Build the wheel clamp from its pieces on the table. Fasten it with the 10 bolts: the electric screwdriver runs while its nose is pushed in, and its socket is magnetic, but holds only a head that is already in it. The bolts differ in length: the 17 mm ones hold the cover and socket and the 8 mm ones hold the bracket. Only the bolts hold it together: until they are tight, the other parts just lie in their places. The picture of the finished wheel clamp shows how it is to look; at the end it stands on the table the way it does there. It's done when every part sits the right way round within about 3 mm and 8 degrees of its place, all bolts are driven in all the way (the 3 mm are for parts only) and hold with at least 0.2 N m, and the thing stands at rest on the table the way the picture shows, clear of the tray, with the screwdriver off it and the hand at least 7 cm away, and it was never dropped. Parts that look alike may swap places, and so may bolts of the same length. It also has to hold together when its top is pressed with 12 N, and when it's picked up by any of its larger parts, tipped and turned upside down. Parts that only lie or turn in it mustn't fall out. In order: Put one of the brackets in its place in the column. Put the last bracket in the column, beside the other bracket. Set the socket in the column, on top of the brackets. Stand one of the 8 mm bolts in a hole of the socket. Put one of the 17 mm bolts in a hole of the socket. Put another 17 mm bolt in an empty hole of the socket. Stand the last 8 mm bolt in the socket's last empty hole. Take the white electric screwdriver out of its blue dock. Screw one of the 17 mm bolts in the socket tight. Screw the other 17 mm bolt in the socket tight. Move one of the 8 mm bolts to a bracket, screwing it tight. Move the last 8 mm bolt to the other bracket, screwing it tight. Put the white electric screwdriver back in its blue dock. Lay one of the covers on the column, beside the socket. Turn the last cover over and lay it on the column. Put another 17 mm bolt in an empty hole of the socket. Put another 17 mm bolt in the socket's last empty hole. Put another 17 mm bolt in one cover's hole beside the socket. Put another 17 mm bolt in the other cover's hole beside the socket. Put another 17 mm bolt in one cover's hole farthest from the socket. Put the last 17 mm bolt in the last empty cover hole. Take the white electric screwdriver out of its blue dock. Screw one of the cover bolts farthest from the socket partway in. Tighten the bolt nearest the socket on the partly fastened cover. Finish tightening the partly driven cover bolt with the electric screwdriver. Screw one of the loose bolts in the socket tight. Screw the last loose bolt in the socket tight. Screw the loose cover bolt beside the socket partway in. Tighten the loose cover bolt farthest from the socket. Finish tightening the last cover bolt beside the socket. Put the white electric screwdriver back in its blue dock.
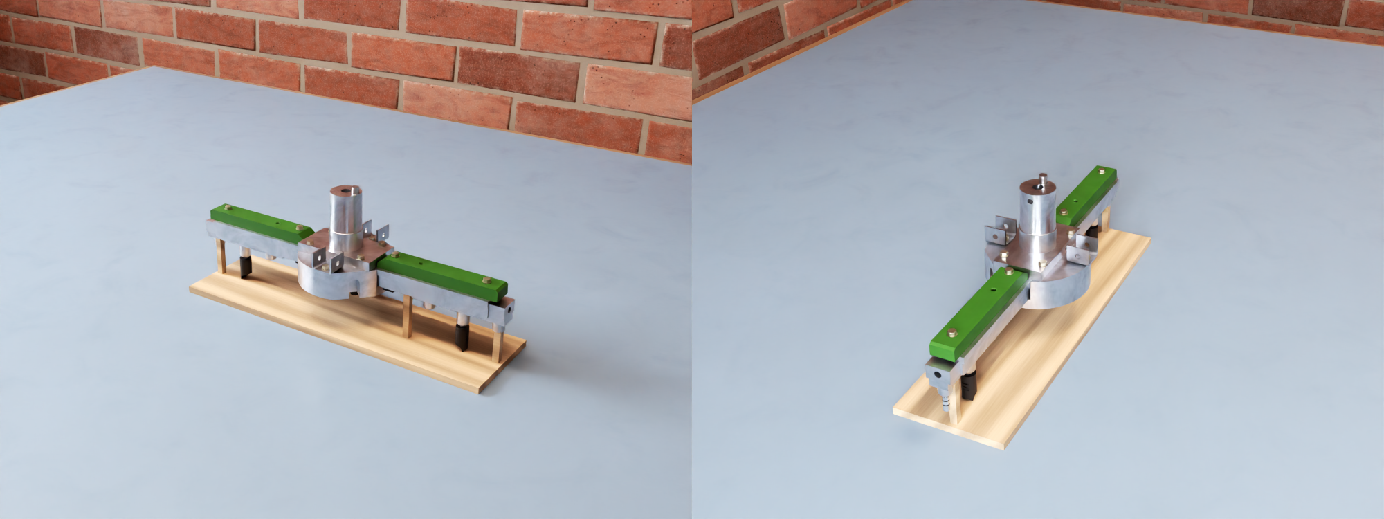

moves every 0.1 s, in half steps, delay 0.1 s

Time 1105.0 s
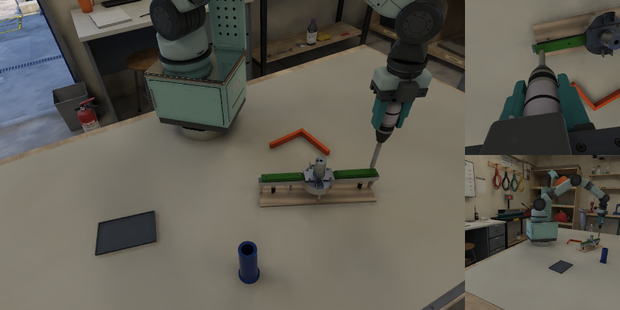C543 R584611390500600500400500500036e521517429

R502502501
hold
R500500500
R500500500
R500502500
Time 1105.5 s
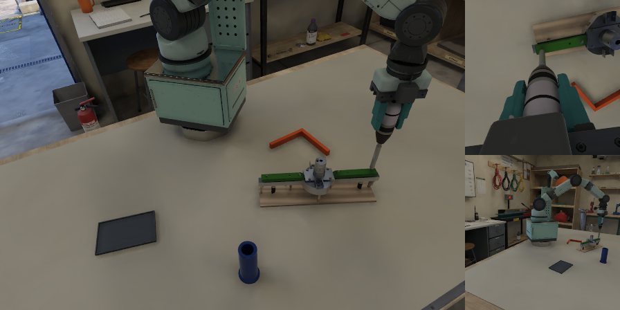C543 R584611390500600500400500500036e521517429

R500502500
R500504500
R500498500
hold
hold
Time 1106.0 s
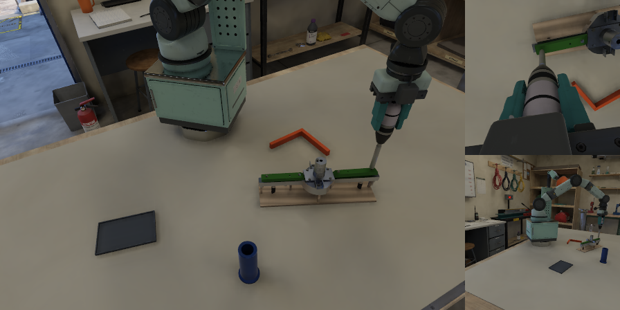C543 R584612391500600500400500500036e522518429

R500498500
hold
hold
hold
hold
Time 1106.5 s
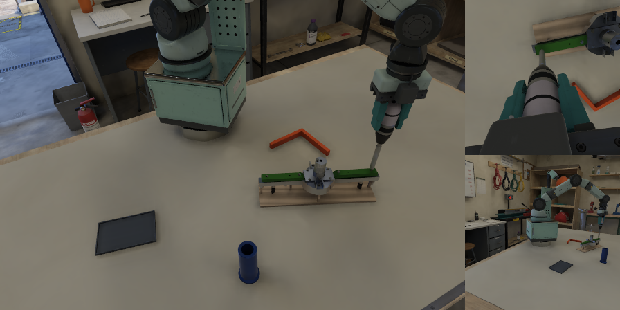C543 R584612391500600500400500500036e522517429

hold
hold
R499500497
hold
R499502497
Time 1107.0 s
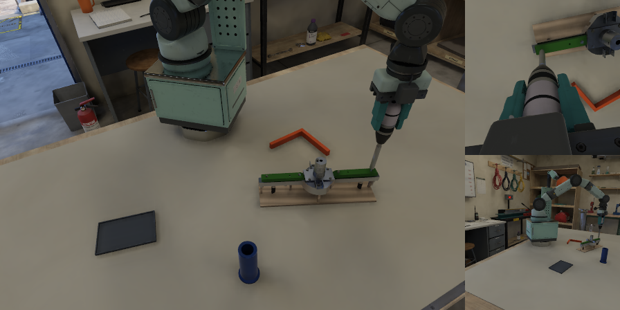C543 R584611390500600500400500500036e522518429

hold
R499502497
R501500496
hold
hold
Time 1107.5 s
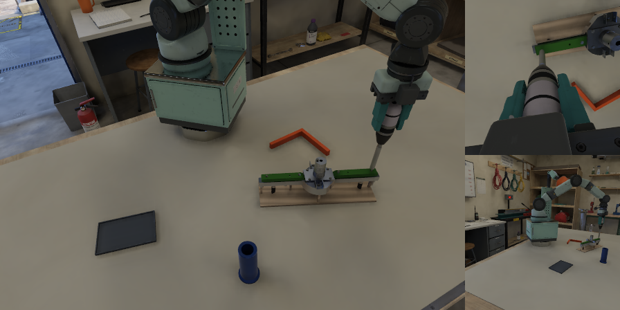C543 R584611390500600500400500500036e522518429

hold
hold
hold
hold
hold
hold
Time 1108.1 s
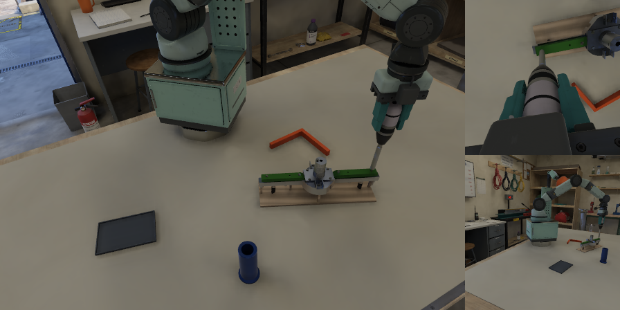C543 R584611390500600500400500500036e522518429

hold
hold
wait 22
R500502500
R500504500
R500506500
